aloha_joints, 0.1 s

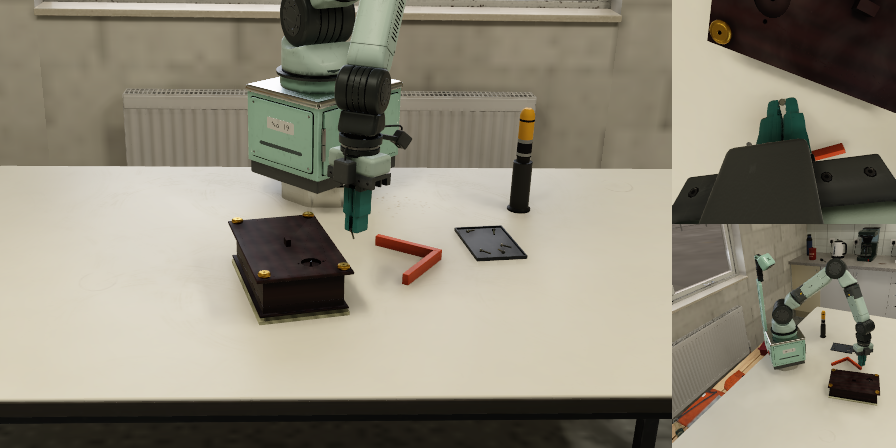R joints 17 47 -26 111 38 29 21, 358 -310 120, 0 -4 -100, -100 0 0, 6. Camera 1315 -1418 710, -62 69 -38, 74 68 2
[0.295, 0.816, -0.460, 1.944, 0.656, 0.508, 0.360, 0.07]

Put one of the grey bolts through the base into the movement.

[0.240, 0.828, -0.557, 1.946, 0.628, 0.400, 0.413, 0.00]
